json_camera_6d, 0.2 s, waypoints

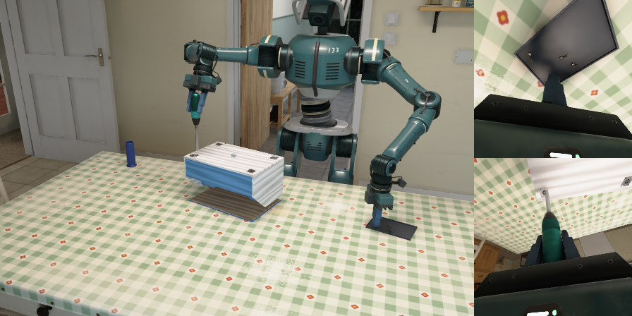R -152 -174 1529, -21 98 -4, 88 17 -44, 34. L 474 218 1461, 0 93 36, 12 36 -92, 0. Base. Camera 757, 0 -93 -36
{"right": {"position": [-0.152, -0.174, 1.529], "rotation": [0.421, 0.126, 0.898, 0.882, 0.173, -0.438], "gripper": 0.034}, "left": {"position": [0.474, 0.218, 1.461], "rotation": [0.993, -0.045, 0.109, 0.117, 0.362, -0.925], "gripper": 0.000}, "base": [0.000, 0.000, 0.000]}

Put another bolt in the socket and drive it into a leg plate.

{"right": {"position": [-0.152, -0.175, 1.529], "rotation": [0.422, 0.121, 0.898, 0.882, 0.172, -0.438], "gripper": 0.001}, "left": {"position": [0.479, 0.219, 1.462], "rotation": [0.993, -0.039, 0.110, 0.117, 0.361, -0.925], "gripper": 0.000}, "base": [0.000, 0.000, 0.000]}
